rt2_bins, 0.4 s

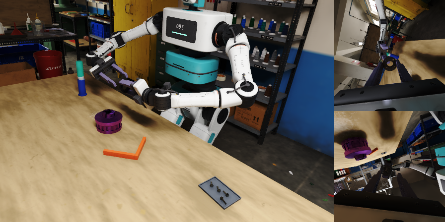R 440 -76 941, -2 99 -12, -89 4 46, 58. L 455 -3 929, -3 -99 -13, -49 12 -86, 48. Base. Camera 1010 854 1337, -61 -64 -46, -74 67 6

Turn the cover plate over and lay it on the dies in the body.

0 125 111 134 76 108 145 165 145 135 119 184 120 119 178 128 128 128
